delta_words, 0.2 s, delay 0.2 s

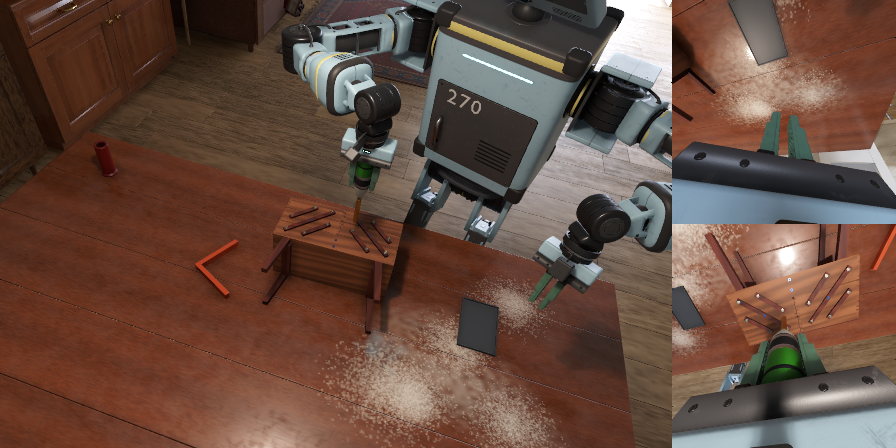R 128 711 809, 0 100 1, -96 -1 29, 37. L 492 768 550, -25 94 -24, 68 -1 -74, 12. Base. Camera 1019, 7 73 69, 100 -9 0

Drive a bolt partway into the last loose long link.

R right 11 up 2 away 39 tipaway 0 close 37 L away 1 tipaway 0 B500500500
